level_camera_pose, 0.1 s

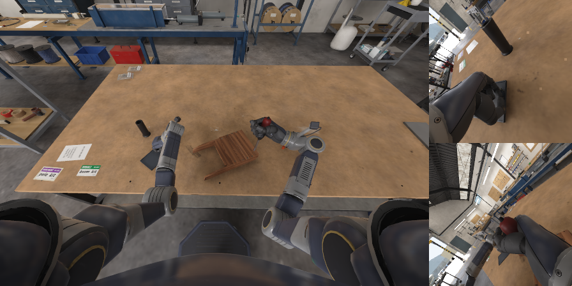R 129 416 353, -97 -2 -23, -23 -6 97, 0, tips 35 65 102, 21 39 67, 6 37 67, -9 33 63, -22 31 60. L -288 697 446, -1 100 0, 99 1 -16, 0, tips 17 -40 107, 19 -53 108, 7 -44 74, -10 -40 66, -22 -40 60. Base. Head 0 55. Camera 699, 0 82 57, 100 0 0
R532604338403498477477494597000t500500500i500500500m500500500r500500500l500500500 L428674361499600500599501484000t500500500i500500500m500500500r500500500l500500500 B500500500 E500500

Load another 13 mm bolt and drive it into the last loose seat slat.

R532604338403499477477494597000t499502499i501507490m499506491r499509493l500508489 L428675361499600500599501484000t500498500i501503500r500501499
